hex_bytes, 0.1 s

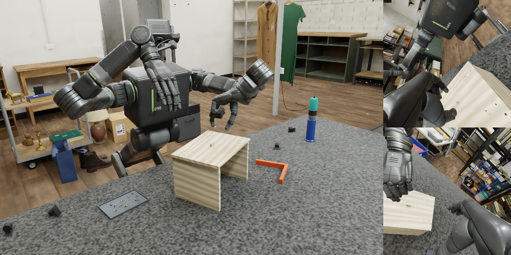R -90 261 931, 0 100 0, 57 0 -82, 96, tips 15 -12 123, 21 106 124, 4 106 125, -13 107 122, -28 104 102. L 84 365 977, -25 92 -30, 85 6 -52, 25, tips 15 -19 124, 15 -75 125, 6 -44 74, -10 -40 65, -21 -39 60. Base. Camera 600, -2 35 94, 100 4 0

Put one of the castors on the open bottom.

8008008008008008000008008008008008008008008008008008008008008008009068487BB7E98437D8B9E800800800800800800800800800800800800800800800800800800
